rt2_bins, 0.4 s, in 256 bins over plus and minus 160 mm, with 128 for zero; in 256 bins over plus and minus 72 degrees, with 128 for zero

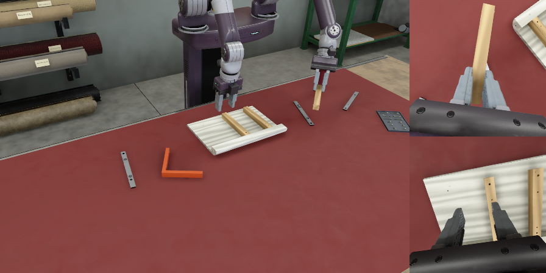R 424 -249 861, -14 0 -99, 0 100 0, 48. L 516 134 879, 36 -39 -85, -74 -67 0, 21. Base. Camera 1396 -893 1543, -71 41 -58, 49 87 1

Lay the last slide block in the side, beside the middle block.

0 128 128 174 128 128 128 125 128 128 174 128 128 128 254 128 128 128
